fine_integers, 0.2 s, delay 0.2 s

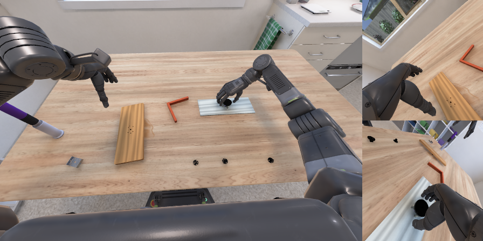R 531 -287 41, 0 1 -100, -18 98 1, 67, tips 15 6 124, 21 88 126, 4 87 125, -12 88 122, -27 93 108. L 438 225 241, 0 0 -100, -100 -1 0, 96, tips 15 12 123, 21 -106 124, 4 -106 125, -13 -107 122, -28 -104 102. Base. Head -3 53. Camera 110 -4 552, 53 -4 -85, -6 -100 1
53146,-28661,4055,-2805,31282,112,6673,1499,576,12445,2075,8760,12563,363,8739,12515,-1229,8793,12194,-2692,9338,10757,43841,22497,24113,-22290,22120,57,9600,1511,1203,12308,2109,-10569,12422,397,-10624,12529,-1254,-10687,12156,-2816,-10442,10219,0,0,0,-590,9224

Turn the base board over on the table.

53118,-28729,7224,-2803,31279,112,6678,1514,544,12440,2068,8777,12562,367,8760,12517,-1226,8815,12194,-2750,9090,10835,43848,22505,24107,-22284,22111,46,9600,1504,1197,12309,2112,-10564,12424,395,-10618,12530,-1257,-10691,12154,-2816,-10436,10223,0,0,0,-592,9224
